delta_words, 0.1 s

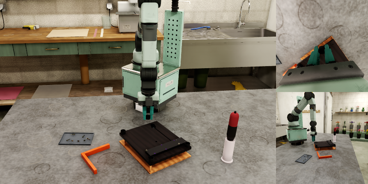R 48 626 1127, 0 100 1, 100 0 7, 21. Camera 712, 0 40 92, 100 0 0

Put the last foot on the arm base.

R right 35 down 3 away 1 cw 2 close 21
